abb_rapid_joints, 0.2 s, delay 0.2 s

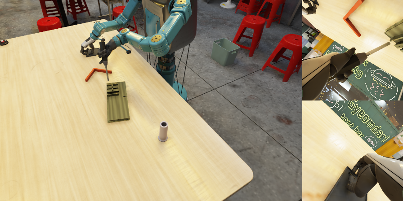R joints 34 21 -30 94 4 -68 39, 593 -205 1, 12 -1 -99, 99 -11 12, 3, tips 17 34 107, 18 61 108, 6 43 74. L joints 81 35 -95 113 -8 -87 -11, 606 188 201, 74 68 0, -63 68 38, 0, tips 67 -95 78, 21 -31 73, 5 -29 63. Torso joints 254. Base. Camera 839 1181 833, -36 -61 -71, -87 50 1
T_ROB_R: MoveAbsJ [33.7,21.1,-30.3,93.8,3.9,-68.3,38.7], vmax, fine, tool0;
T_ROB_R: g_MoveTo 3.3;
T_ROB_R: Set_thumb [17.4,33.6,106.9];
T_ROB_R: Set_index [18.1,60.5,107.9];
T_ROB_R: Set_middle [6.4,43.2,74.1];
T_ROB_L: MoveAbsJ [80.8,34.8,-94.9,113.4,-7.9,-86.8,-10.8], vmax, fine, tool0;
T_ROB_L: g_MoveTo 0.0;
T_ROB_L: Set_thumb [67.2,-95.5,78.1];
T_ROB_L: Set_index [20.9,-31.3,72.9];
T_ROB_L: Set_middle [4.6,-29.0,62.7];
Set_torso [254.1];
Set_base [0.0,0.0,0.0];

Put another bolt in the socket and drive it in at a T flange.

T_ROB_R: MoveAbsJ [33.1,21.1,-30.4,94.1,3.4,-68.2,39.0], vmax, fine, tool0;
T_ROB_R: g_MoveTo 3.1;
T_ROB_R: Set_thumb [17.8,33.2,106.8];
T_ROB_R: Set_index [18.5,59.9,107.7];
T_ROB_R: Set_middle [6.3,43.4,74.4];
T_ROB_L: MoveAbsJ [80.9,34.8,-94.7,113.4,-7.6,-86.7,-10.8], vmax, fine, tool0;
T_ROB_L: Set_thumb [64.7,-95.6,79.9];
T_ROB_L: Set_index [21.1,-31.4,64.8];
T_ROB_L: Set_middle [5.3,-34.9,57.4];
Set_base [0.1,0.0,0.0];
